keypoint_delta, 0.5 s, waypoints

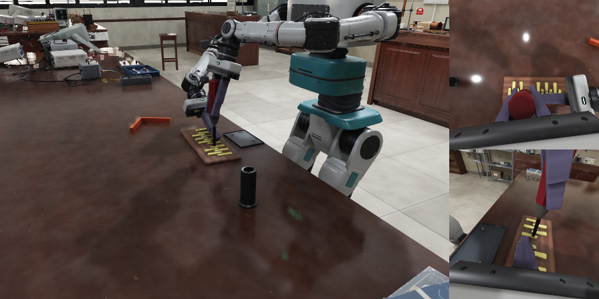R -29 455 1137, 39 58 -71, -87 0 -48, 0. L -42 344 1090, -28 95 -17, -52 0 86, 33. Base. Camera 489, 0 40 91, 100 0 0

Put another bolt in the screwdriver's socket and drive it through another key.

R500501500500500500500500500 L500504500517501471483501528 B500500500
